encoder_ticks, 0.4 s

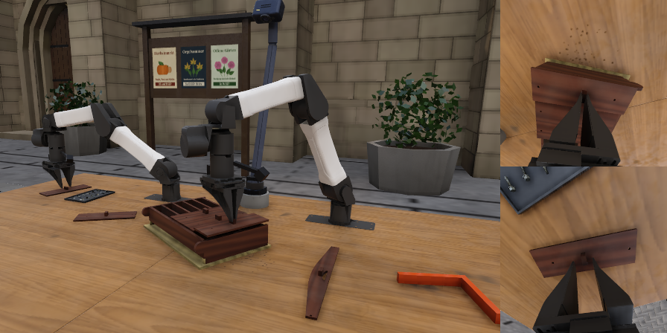R joints -84 56 45 79 90 21, 123 -745 24, 0 0 -100, 97 -26 0, 30. L joints 39 26 79 75 91 -81, 383 94 90, 0 1 -100, 86 -51 0, 6. Camera 1119 433 368, -91 -37 -19, -38 93 1
1093,2680,2560,2950,3074,2288,30,2495,2345,2952,2898,3078,1122,6

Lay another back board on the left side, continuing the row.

1095,2675,2579,2946,3072,2288,30,2495,2358,2952,2898,3078,1123,0
